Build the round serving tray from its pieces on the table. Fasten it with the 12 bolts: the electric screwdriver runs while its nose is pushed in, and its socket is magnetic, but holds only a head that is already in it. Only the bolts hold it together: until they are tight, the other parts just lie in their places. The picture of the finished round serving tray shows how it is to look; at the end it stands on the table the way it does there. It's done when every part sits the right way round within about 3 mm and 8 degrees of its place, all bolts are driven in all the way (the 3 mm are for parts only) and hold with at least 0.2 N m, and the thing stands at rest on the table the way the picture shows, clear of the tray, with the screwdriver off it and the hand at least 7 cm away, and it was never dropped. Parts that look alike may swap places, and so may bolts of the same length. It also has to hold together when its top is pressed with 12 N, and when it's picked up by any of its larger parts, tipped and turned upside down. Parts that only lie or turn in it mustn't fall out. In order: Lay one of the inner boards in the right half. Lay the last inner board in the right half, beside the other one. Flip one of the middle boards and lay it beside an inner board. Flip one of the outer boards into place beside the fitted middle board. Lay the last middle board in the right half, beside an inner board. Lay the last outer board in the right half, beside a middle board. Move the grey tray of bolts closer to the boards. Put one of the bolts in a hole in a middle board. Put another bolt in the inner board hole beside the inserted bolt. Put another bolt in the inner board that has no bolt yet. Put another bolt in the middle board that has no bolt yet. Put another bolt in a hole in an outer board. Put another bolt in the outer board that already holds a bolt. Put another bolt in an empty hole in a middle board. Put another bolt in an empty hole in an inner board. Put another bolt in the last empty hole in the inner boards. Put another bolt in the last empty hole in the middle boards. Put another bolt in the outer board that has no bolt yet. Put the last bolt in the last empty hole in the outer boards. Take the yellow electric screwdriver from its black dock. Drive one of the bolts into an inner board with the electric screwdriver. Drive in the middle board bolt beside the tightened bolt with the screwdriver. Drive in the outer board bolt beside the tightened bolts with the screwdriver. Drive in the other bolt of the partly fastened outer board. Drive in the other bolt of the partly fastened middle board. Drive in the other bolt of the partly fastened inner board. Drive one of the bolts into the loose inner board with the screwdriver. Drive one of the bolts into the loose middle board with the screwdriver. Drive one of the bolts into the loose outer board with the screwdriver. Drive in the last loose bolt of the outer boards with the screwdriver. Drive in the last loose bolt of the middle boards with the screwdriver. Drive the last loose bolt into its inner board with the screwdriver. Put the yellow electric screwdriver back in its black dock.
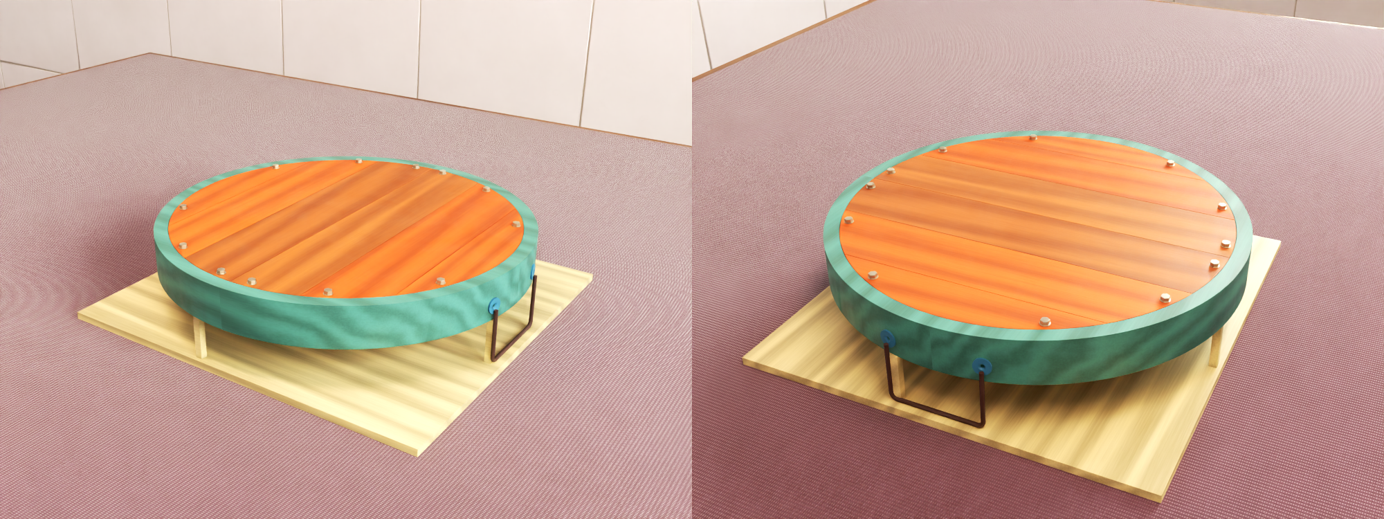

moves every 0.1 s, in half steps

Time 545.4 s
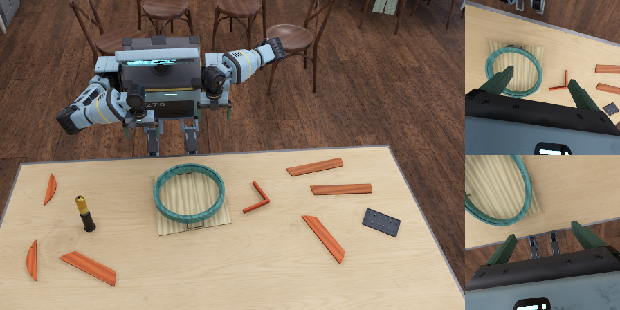C546 R413805568500600501400500490110e344785570 L486795587500600500600500509110e546740636

hold
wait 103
B505499504
B516496514
B531492525
B544489535
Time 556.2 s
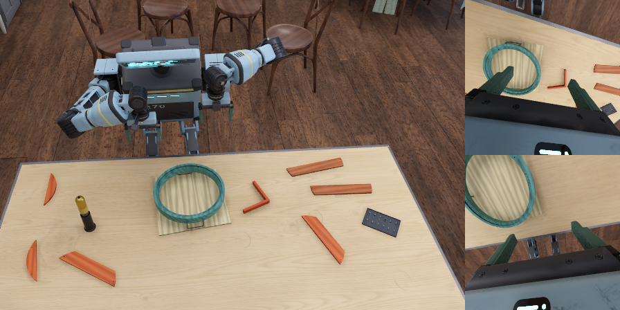C546 R417804562500600500401500486110e347784560 L489795584500600499599500513110e546740634

B552487542
B556486546
B555487546
B550488542
B541490534
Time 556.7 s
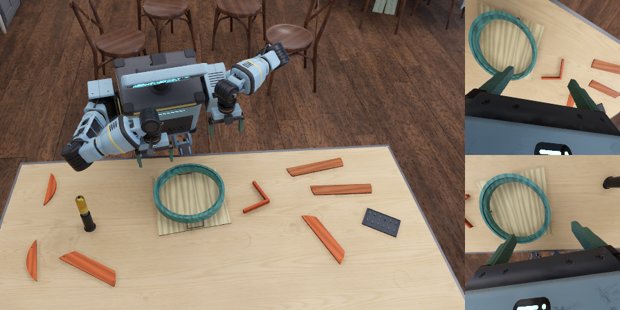C546 R433805530500600501405500470110e364785519 L500795564500600500596500529110e548740625

B529493524
B514497512
hold
hold
hold
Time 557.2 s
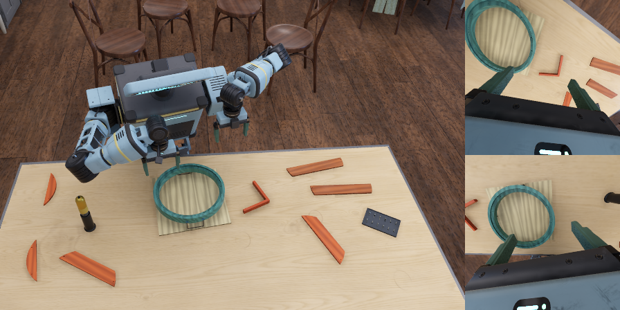C546 R438805524500600501406500466110e370785508 L504795561500600500594500534110e550740623

hold
hold
hold
hold
hold
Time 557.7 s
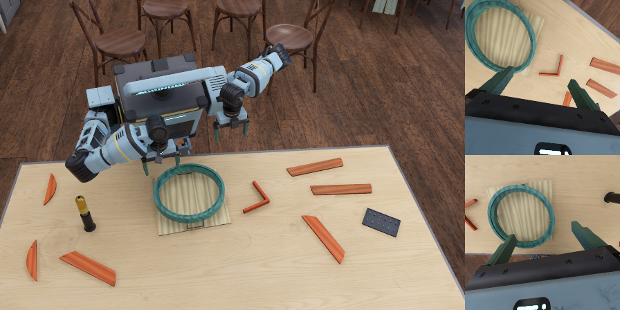C546 R438805524500600501406500466110e370785508 L504795561500600500594500534110e549740623

hold
hold
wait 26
L502498499
L510496497498496501500
L517492495496494499500
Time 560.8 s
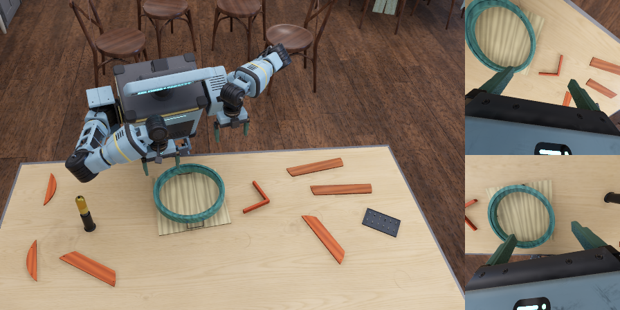C546 R438805523500600501406500466110e370785508 L505795560500600499594500535110e550741623

L526488495496492499500e503500518
L535486492494488500500
L545482491492484500500e504502530
L554478493489482499500
L563474494489480499500e507506540
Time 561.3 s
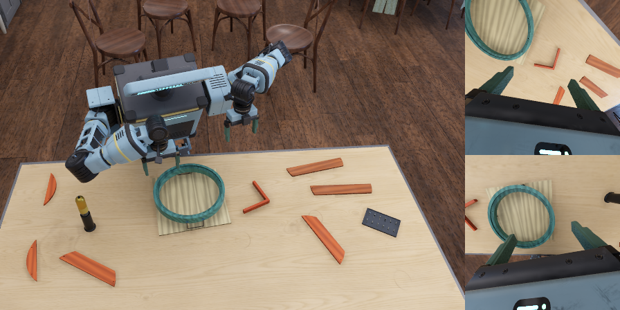C546 R438805523500600501406500466110e370785508 L516790558501600492589503546110e551742630

L572472496488476501500e508506543
L579472500486474502500
L589472506485472500500e510516549
L597474512486470502500e507518552
L601474517487468504500e509524552
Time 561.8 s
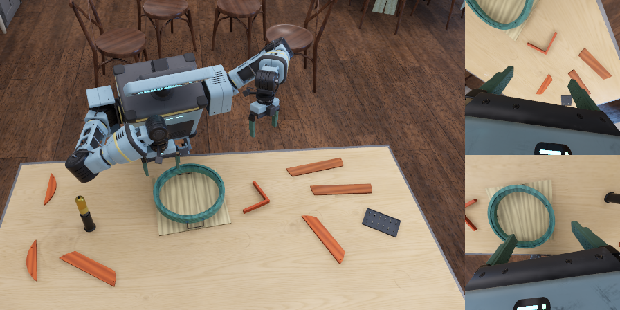C546 R438805524500600501406500466110e370785508 L539783559503598480574512566110e554746643

L605480526487468504500e510530551
L611486533485468506500e513536552
L613494538486466508500e514542550
L612506543488466508500e515548544
L611516545490468509500e515552539
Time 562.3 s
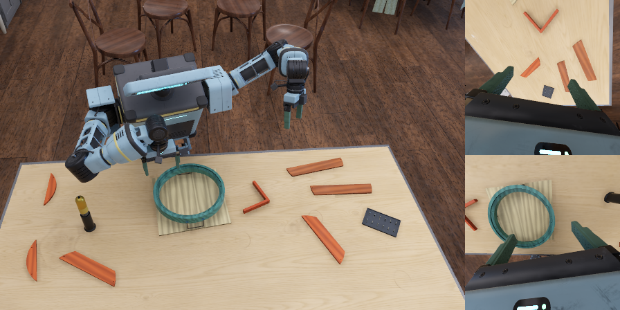C546 R438805524500600501406500466110e370785508 L569780568504595468549526583110e558757657

L607526548491468513500e514556534
L601540548492468515500e514560527
L594552546494470514500
L586562540496474514500e516562512
L576572532498476515500
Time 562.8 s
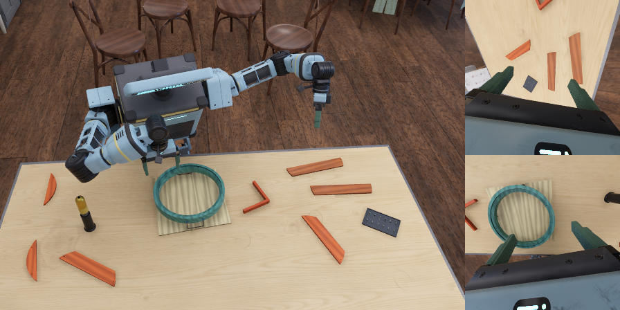C546 R438805524500600501406500466110e370785508 L596792581500592461519538590110e563774663

L567578524501480516500e515558494
L556582515502482516500e517560480
L547586505506484515500
L536584496508488514500
L528578488508490512500e516548460
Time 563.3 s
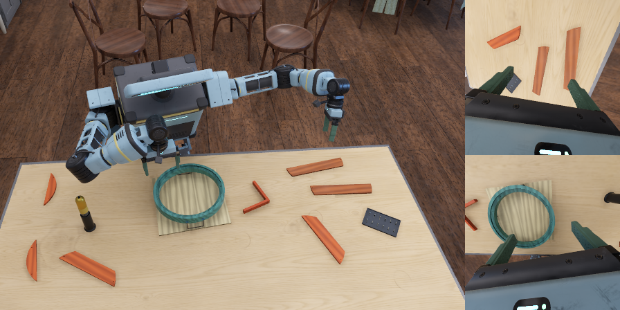C546 R438805524500600500406500466110e371785508 L610814584492593464499536593110e567790658

L521576479509492510500e511536459
Re500500500 L518568474511496509500e512526453
L512560470512498507500
L510550464514498504500e510518439
L509536460515500500500e508502440
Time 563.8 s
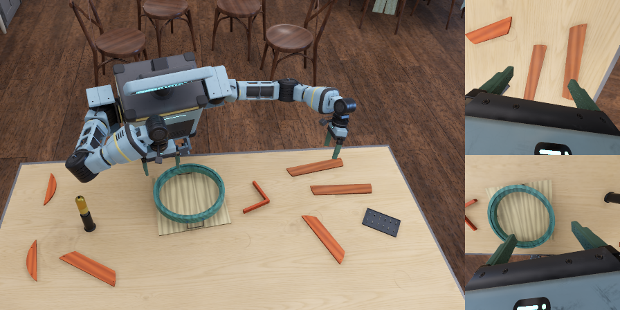C546 R438805524500600500406500466110e370784508 L615832577486595472492527596110e570798645

L504532463515500500500
L505522467514500498500e504500449
Re500498500 L506514469513500496500
L508500471512500492500
L507496473512502492500e498484457
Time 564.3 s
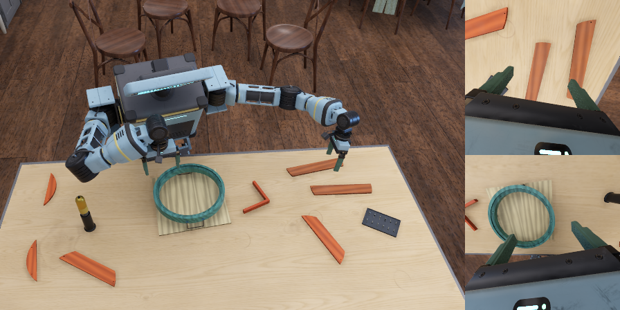C546 R438804524500600500406500466110e370784508 L616837568488598485493514599110e570797630

L507498479514502492500
L509488481512500490500e496484464
L508486483510500491500
L508486485508500491500
L507486490507500494500e496482478
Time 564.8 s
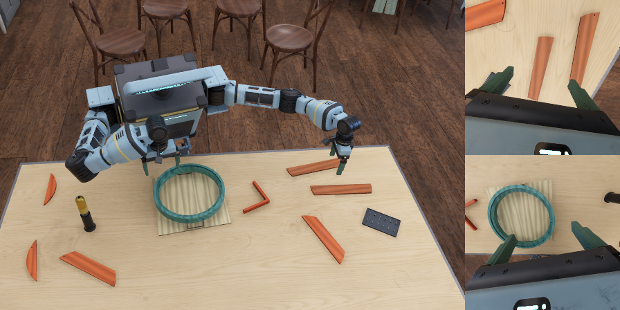C546 R438805524500600501406500466110e370785508 L618834563495600496494504600110e569794620

L506484492507500494500
L507486494505498495500
L505490496505498495500
L503492497
hold
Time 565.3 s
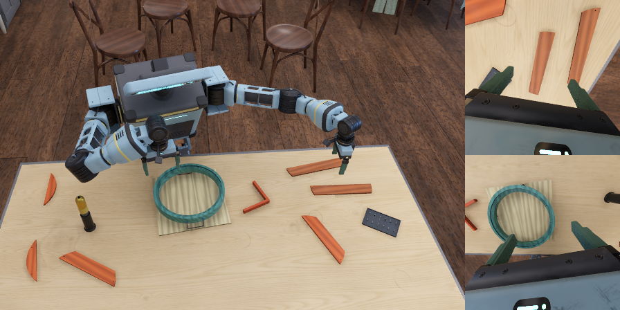C546 R438805524500600501406500466110e370784508 L620831561500600500494500600110e568790616

hold
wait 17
R498500499 L500502500
R484504486500508500500e471488502 L500516500
R463508471500516500500e441472504 L500534500
R441514453500522500500e412466511 L500560500
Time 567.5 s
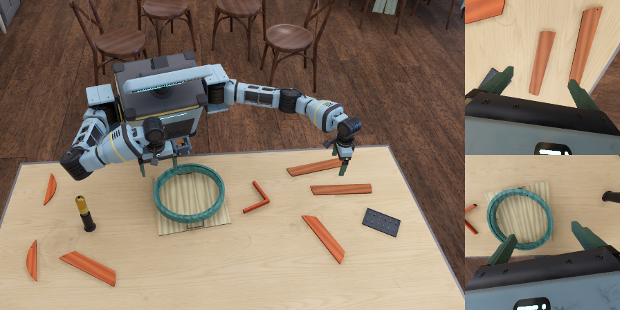C546 R434806520500600500404500472110e364781509 L620834561500600500494500600110e568791617

R425520440500528500500e400468520 L501586502501500498460
R421518435500528500500e399466527 L502588499499500498460e503534512
R420522438500528500500 L501586502500502500461
R421516435499528498500e427508521 L502570499
R422522433500528500500 L500566500500500500500e496522495
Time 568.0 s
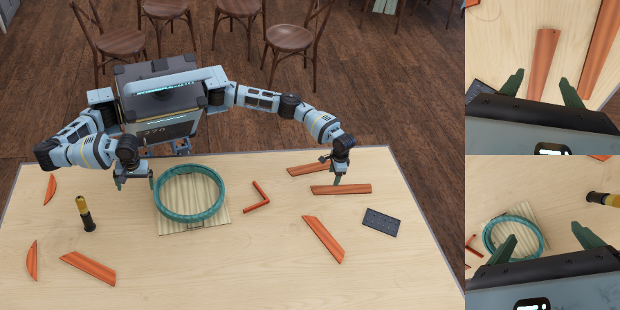C546 R413811503501600501400501498110e339778515 L620857561501600501494499600068e569799618

R422522433501528502500 L501554498
R422524439501530502500e452518520 L500548500
R433514446498532501500 L500532500
R446514455498530501500 L498526501
R462510469500528500500 L498516501
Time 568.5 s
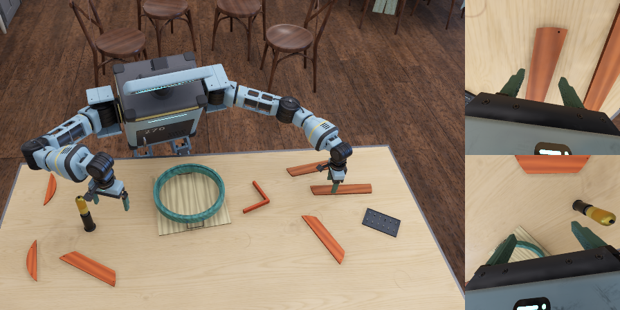C546 R394817487500600500404500526110e327782520 L620869561501600500494500600069e568804617

R478504481500524500500
R489502491499520502500
R497500497499516502500
R500500500500508500500
R500500500
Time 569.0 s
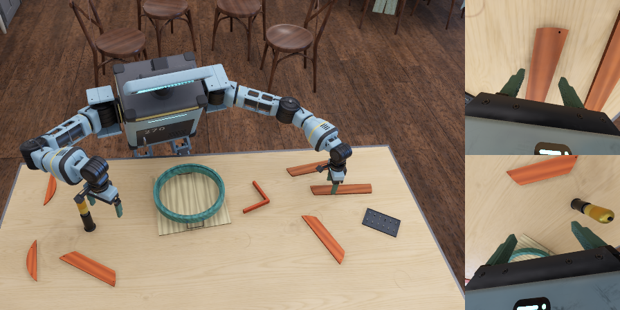C546 R390817484500600500409500542110e325782521 L620869561501600500494500600069e568804617

hold
hold
hold
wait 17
L499510498
L501524498
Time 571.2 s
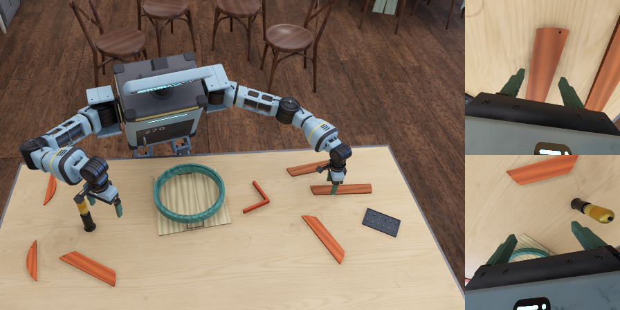C546 R390817484500600500409500542110e325783521 L620871561501600500494500600069e568804617

L501528498
L501522496
L499512498
hold
L501500502
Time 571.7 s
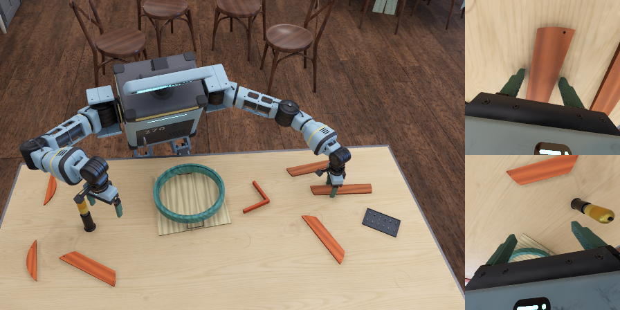C546 R390817484500600500409500542110e325783521 L620875561501600500494500600069e567807615

hold
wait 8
L500500500500500500473
hold
hold
hold
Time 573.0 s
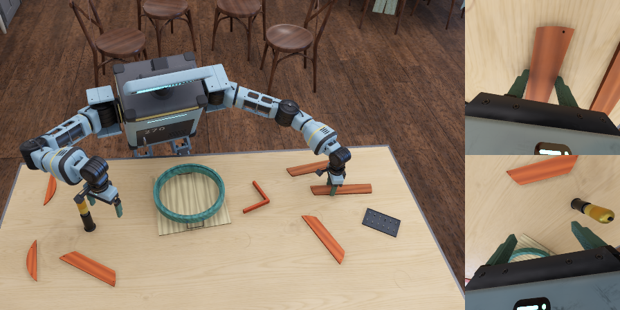C546 R390817484500600500409500542110e325783521 L620875561501600500494500600052e567807615

hold
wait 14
L499488498
L499460498
L496440501500506500500
L490434503498518501500
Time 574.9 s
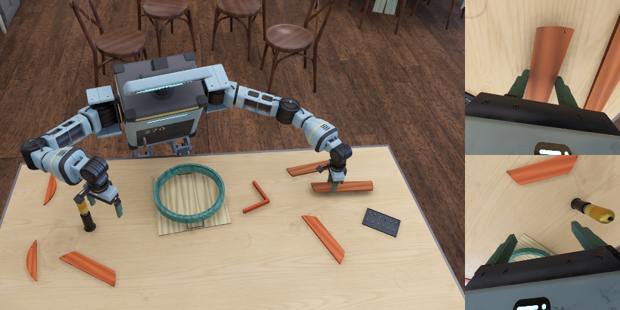C546 R390817484500600500409500542110e325783521 L620868561501600500496500600052e568804617

L484440502498528501500
L479452500500534500500
L472464498500536500500
L466470497500536500500
L462474498500536500500
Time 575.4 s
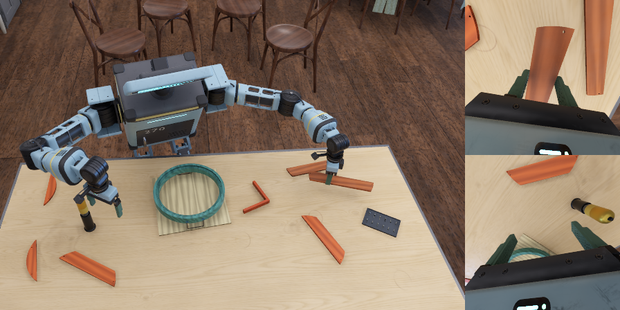C546 R390817484500600500409500542110e325783521 L613855561501600499527501596052e569799625

L458478499500536500500
L456480498498536501500
L451484497498536501500e503488524
L445484495500536500500
L442484494500536500500
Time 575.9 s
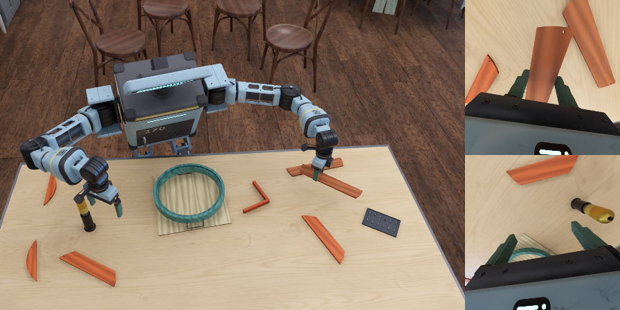C546 R391817484500600500409500542110e325782521 L600850560501600498559501581052e570797632

L440486494500536500500
L438486495500536500500
L434486496498536501500
L432488496498536501500
L430490497500536500500
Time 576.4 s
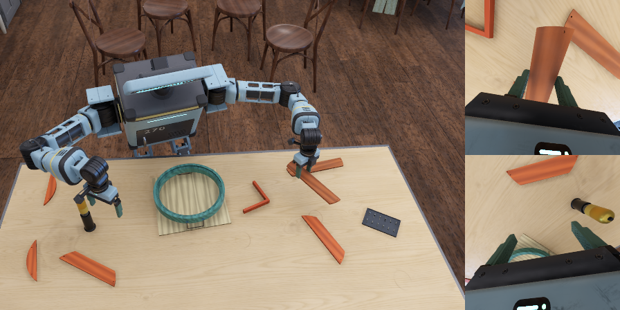C546 R390817484500600500409500542110e325782521 L583846559501600497583501556052e570796636

L430492497500536500500
L428494496500536500500
L426494494500536500500
L424492495500536500500e500494492
L422492495498536499500
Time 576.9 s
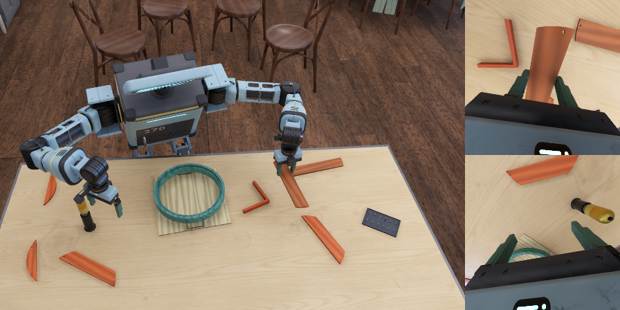C546 R390817484500600500409500542110e325782521 L562844557500600497597501524052e570796636

L420494496498536499500
L420498498500536500500
L422496497500536500500
L422498495500536500500e499498469
L421498493499536498500
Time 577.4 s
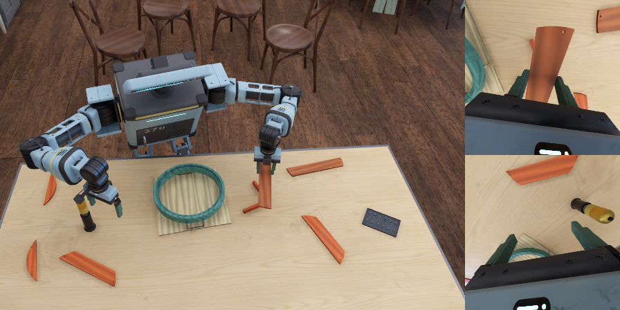C546 R390817484500600500409500542110e325782521 L540843556500600496599499489052e570796629

L421498493498536499500
L421500493498536501500
L421502493500536500500
L421500492499536498500
L423500491499536498500e487500439
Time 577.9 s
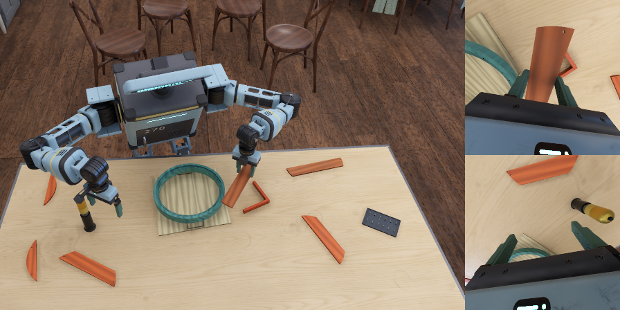C546 R390817484500600500409500542110e325782521 L519843554500600495590498456052e568798616

L425500492498536499500
L428502496498536499500
L429504498499536498500
L431506499500536500500
L432506496500536500500
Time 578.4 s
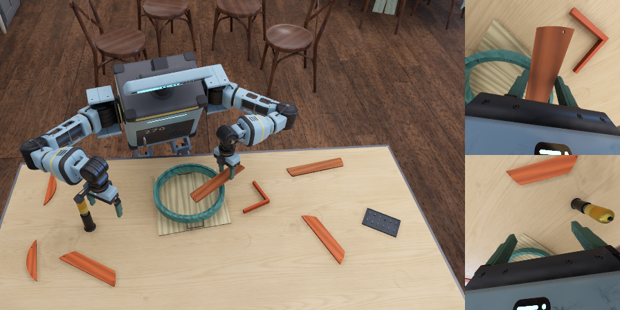C546 R390817484500600500409500542110e325783521 L498844553500600494569496427052e562799599

L434508494499536498500
L436508493498536499500e465500443
L441506496498536499500
L447506496498534499500
L456510498499532498500
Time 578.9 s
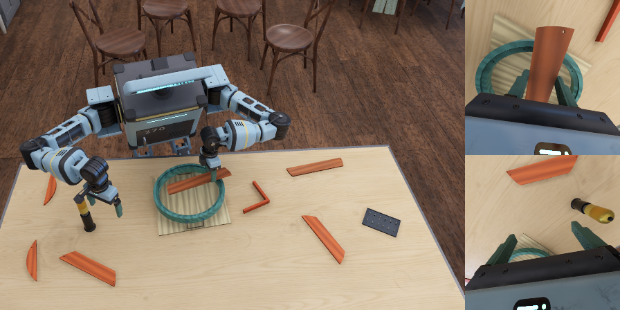C546 R390817484500600500409500542110e325783521 L482846552499600493540493409052e553800584

L462510498499528498500
L468510499499524498500
L472516498500518500500
L477524498
L481528499
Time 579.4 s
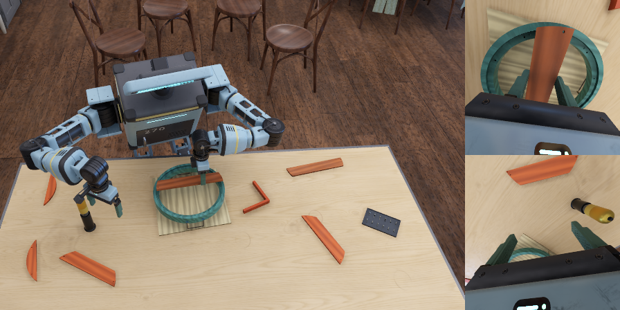C546 R390817484500600500409500542110e325783521 L473851551499600493522493403052e547803577

L489524499498500501500
L494518502
L498508501
hold
hold
